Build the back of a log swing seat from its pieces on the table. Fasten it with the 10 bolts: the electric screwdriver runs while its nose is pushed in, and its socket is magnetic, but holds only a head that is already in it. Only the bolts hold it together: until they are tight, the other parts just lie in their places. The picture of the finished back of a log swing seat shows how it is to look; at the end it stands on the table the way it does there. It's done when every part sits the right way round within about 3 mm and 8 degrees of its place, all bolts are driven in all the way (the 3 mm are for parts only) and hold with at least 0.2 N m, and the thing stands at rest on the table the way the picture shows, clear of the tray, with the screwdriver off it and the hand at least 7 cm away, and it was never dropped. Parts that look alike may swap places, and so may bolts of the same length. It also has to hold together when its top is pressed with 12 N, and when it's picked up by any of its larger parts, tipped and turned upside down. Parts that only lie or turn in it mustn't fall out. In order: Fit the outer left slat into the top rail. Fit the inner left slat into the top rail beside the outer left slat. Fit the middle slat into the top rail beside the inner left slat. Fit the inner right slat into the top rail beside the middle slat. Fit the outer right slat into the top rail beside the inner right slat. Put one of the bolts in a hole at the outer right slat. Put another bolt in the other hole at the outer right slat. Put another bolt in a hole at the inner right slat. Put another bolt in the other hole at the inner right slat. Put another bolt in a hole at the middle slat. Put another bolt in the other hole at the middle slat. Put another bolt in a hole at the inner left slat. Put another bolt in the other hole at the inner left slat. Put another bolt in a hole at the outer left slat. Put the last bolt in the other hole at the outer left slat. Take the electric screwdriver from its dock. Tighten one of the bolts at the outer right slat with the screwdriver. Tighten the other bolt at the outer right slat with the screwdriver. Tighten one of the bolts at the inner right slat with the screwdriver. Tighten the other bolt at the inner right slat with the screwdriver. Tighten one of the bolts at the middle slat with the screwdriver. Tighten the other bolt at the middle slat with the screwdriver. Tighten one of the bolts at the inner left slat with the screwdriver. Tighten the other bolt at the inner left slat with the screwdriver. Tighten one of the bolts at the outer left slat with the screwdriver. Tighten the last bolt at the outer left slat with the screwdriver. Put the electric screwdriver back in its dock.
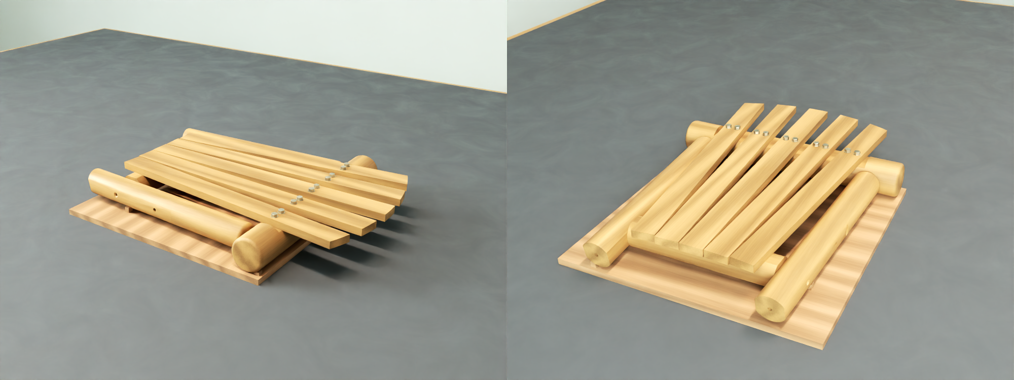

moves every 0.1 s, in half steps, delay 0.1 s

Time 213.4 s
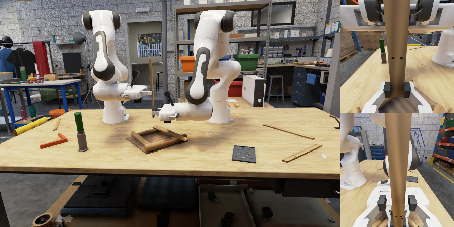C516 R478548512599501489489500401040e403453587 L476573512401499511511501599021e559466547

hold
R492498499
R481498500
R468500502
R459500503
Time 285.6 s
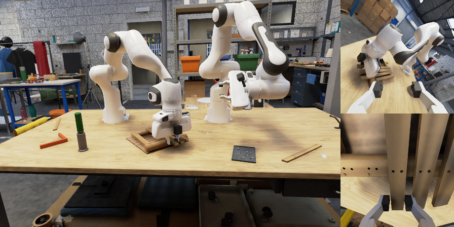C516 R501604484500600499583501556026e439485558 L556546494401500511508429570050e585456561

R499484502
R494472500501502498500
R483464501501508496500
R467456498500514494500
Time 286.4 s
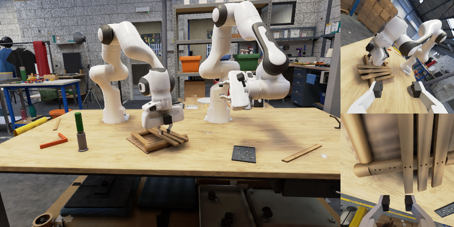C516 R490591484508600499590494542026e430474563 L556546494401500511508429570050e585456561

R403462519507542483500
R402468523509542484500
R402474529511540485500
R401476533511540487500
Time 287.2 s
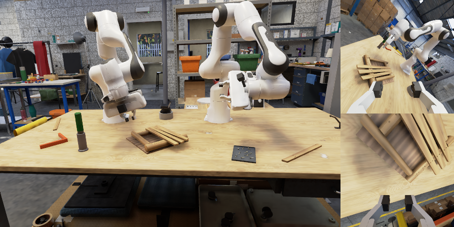C516 R448578496530595499594470482026e408455582 L556546494401500511508429570050e585456561

R402488544516538490500
R401490546517538493500
R402490548518538495500
R402492550518538495500
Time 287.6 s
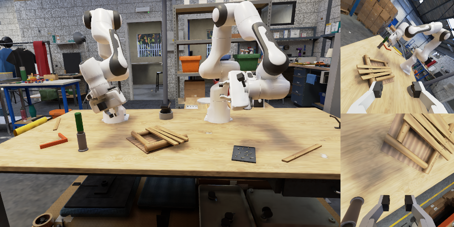C516 R427575506537593499582467453026e402451593 L556546494401500511508429570050e585456561

R404496551518538495500
R404500551518538495500
R402502550518538497500
R403500553520538498500
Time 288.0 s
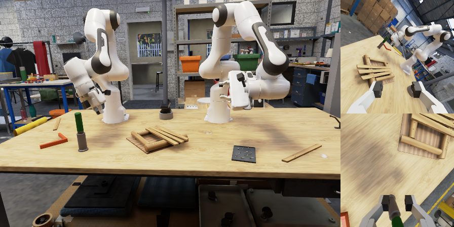C516 R406574517540591500563472427026e398449603 L556546494401500511508429570050e585456561

R404498555519538500514
R408500556518538502500
R412504558518538502524
R411506559518536502500
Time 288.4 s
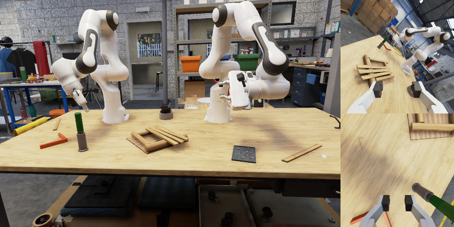C516 R386574529541591499539482410026e395449611 L556546494401500511508429570050e585456561

R409506561518536504500
R410508563519538506500
R409510565519538506500
R408514565517538506500
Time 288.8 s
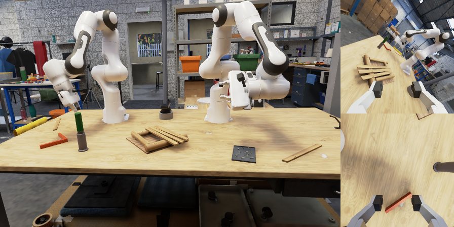C516 R367576542540592500512495401050e395449616 L556546494401500511508429570050e585456561

R408516565517538507500
R411518568518538510500
R415520569515540511500
R417520568515540511500
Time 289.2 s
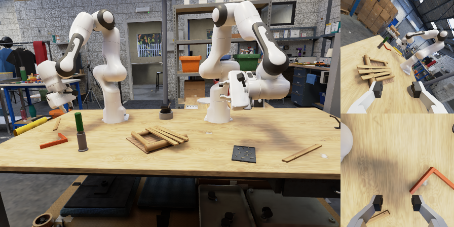C516 R348579556536593500483506402050e392449615 L556546494401500511508429570050e585456561

R417520568515540513500
R419522568514540515500
R421524569512540514500
R422530571512540514500
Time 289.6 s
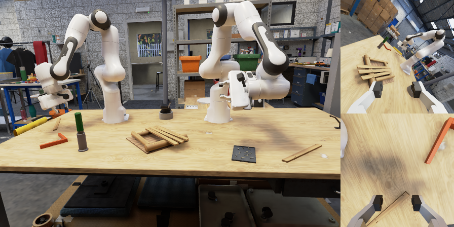C516 R331583571528596499453513412050e388449612 L556546494401500511508429570050e585456561

R423534576510540516500
R426538579509540518500
R432542579508540520500
R437548576506540519500
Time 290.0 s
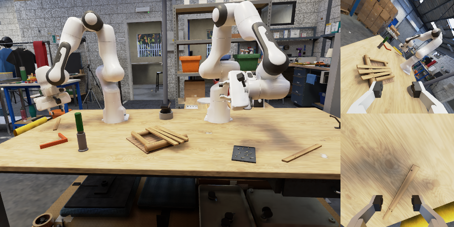C516 R315590587517598499428512432050e379451607 L556546494401500511508429570050e585456561

R443548572505538518500
R454544563505532516500
R466536552504526514500
R477526539503518511500
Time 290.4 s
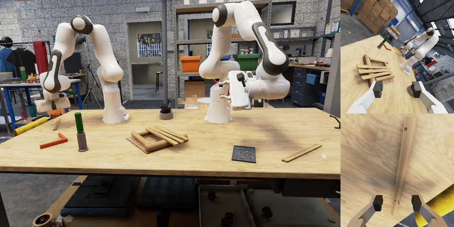C516 R303599602505600499411504454050e367456600 L556546494401500511508429570050e585456561

R486516525502512507500
R492508512
R497504503501502503500
hold
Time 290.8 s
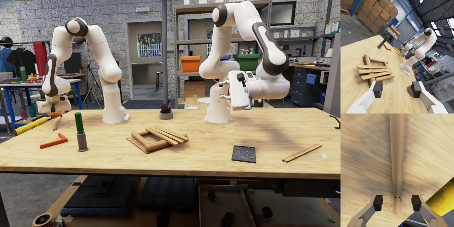C516 R300603608500600500407500464050e361459599 L556546494401500511508429570050e585456561

hold
hold
R500500500
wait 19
R500500500500500500497
R501504498500500500507
R501512498500500500490
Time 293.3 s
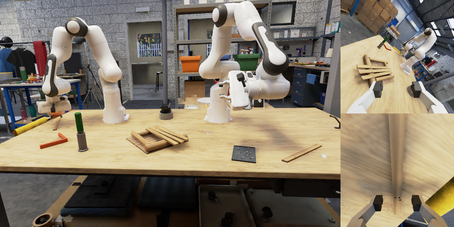C516 R300603608499600500407499464050e361459598 L556546494401500511508429570050e585456561

R501520496
R499526496500500500488
R500530494
R504532495
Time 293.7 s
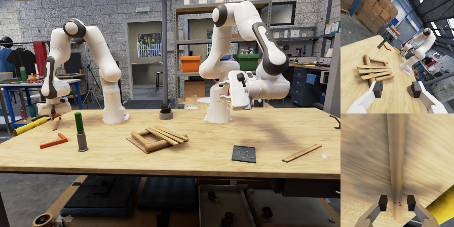C516 R300607607499600500407499464034e357462597 L556546494401500511508429570050e585456561

R503526497
R502518501
R499508502
R499504502
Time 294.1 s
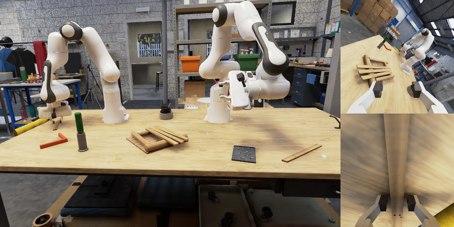C516 R300613606499600500407499464034e352465596 L556546494401500511508429570050e585456561

hold
hold
R500500500500500500466
hold
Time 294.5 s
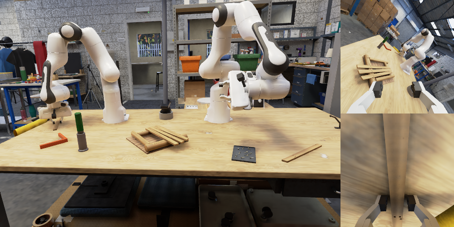C516 R300613607499600500407499464034e351466596 L556546494401500511508429570050e585456561

hold
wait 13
R500498500 L497500501498500499500
R502494501 L489502503493500502500
R503486499 L474506502485500501500
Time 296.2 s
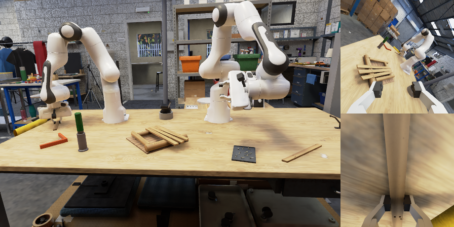C516 R300613607499600500407499464020e352465596 L556546494401500511508430571050e585456561

R504474495501498498500 L454510504474500502500
R503464490499496496500 L437512507463500505500
R509452480498492493500 L421516510452500505500
R519446466497488489500 L408516512446500505500
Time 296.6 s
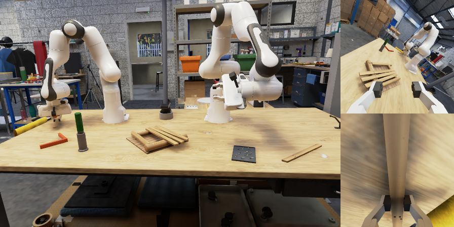C516 R301608605500600500407500462020e357462596 L546548495401500511509444583050e583455562

R529444450498482487500 L400516512441500506500
R539446439495478482500 L395518512439498506500
R549446432494474479500 L393522512437498505500
R559448429493472477500 L396526510437500505500
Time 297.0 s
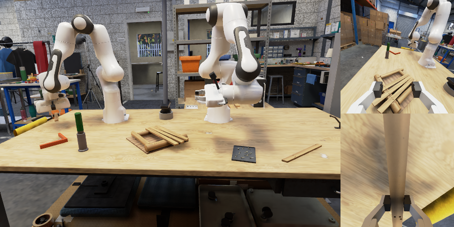C516 R307597595510599499413508451020e371454601 L525552498401499511511486598050e577455562

R565452429491472476500 L398530509439500506500
R570456432489474475500 L398532509439498506500
R574458434487474475500 L404538511441498506500e454518473
R576460434487474475500 L415542510446498505500
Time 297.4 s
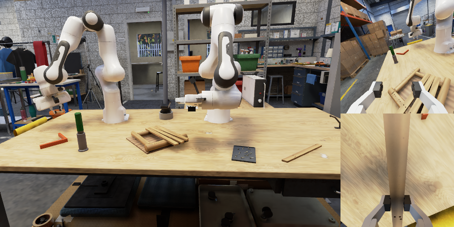C516 R320586580527596497427518434020e382450609 L503558500401500511510533594050e570458557

R580464436485474474500 L430542509453498504500
R582470436485474476500 L446534505463500503500
R583474439483474475500 L463528503474500502500
R585474439483476475500 L479520501483498501500
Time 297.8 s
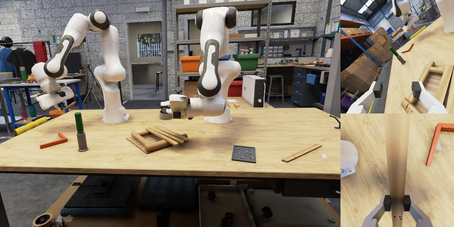C516 R337579567544590495446522419020e388449613 L487566502401499511508565575050e562463551

R587474440480478477500
R589474441480478477500 L498502499
R589474445478478476500
R591476447478478476500 L500500500
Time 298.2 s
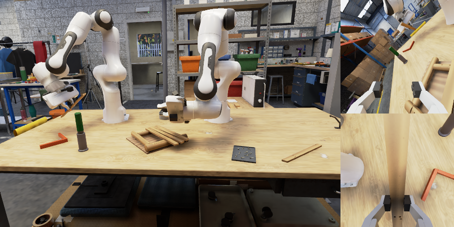C516 R356574554559581494465518408020e391449615 L484569502401500511507571570050e560464549

R595478447476480476500
R597480447476482476500
R594482449476482477500
R594482451476484477500
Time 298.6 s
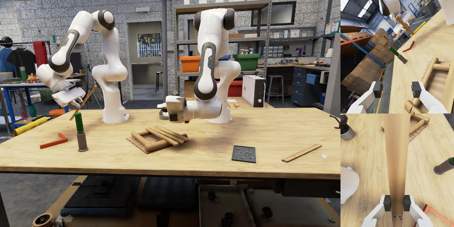C516 R376569543572569492482508402020e392449614 L484569502401500510507571570050e560464549

R595480455474484477500
R596480458472486476500
R597480460473488479500
R596480462473488479500
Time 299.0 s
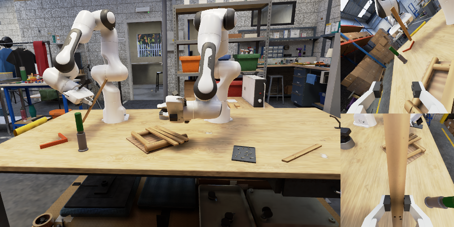C516 R397565534583555491495491401020e392449610 L484569502401500510507571570050e560464549

R598480464471488478500
R600482465471490478500
R601482468471492478500
R600482471469492477500
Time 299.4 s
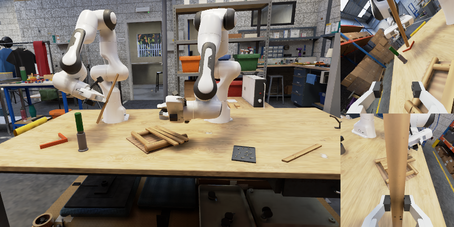C516 R418561526591539490502471404020e394449605 L484569502401500510507571570050e560464549

R600480478469494477500
R600480484471494478500
R602482489471496478500
R603482494469498477500
